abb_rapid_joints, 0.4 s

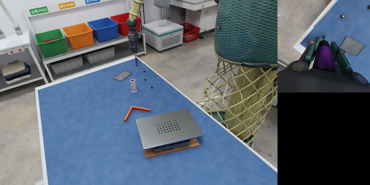R joints 127 15 -10 102 -1 -23 20, 703 -431 165, 0 0 -100, 60 80 0, 34. Torso joints 767. Base. Camera 724 1043 831, -1 -79 -61, -99 8 -9
MoveAbsJ [126.7,15.4,-10.5,102.3,-1.3,-22.8,20.0], vmax, fine, tool0;
g_MoveTo 34.4;
Set_torso [766.6];
Set_base [0.0,0.0,0.0];

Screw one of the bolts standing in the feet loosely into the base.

MoveAbsJ [126.3,15.5,-10.4,102.0,-1.3,-22.6,19.9], vmax, fine, tool0;
g_MoveTo 24.7;
